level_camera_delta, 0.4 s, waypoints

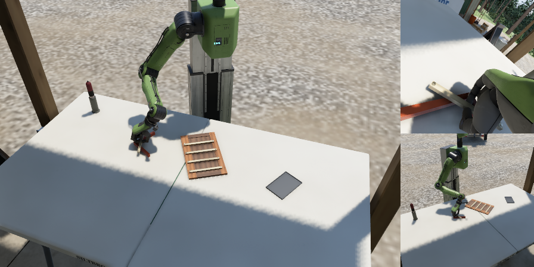R -320 1182 1313, 0 100 0, -100 0 7, 0, tips 18 35 106, 19 57 108, 6 43 66, -10 41 59. Base. Camera 1197, -1 65 76, 100 1 0

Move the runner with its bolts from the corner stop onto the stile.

R501493501500500501501t501504499i501497498m500501498r500502499 B500500500
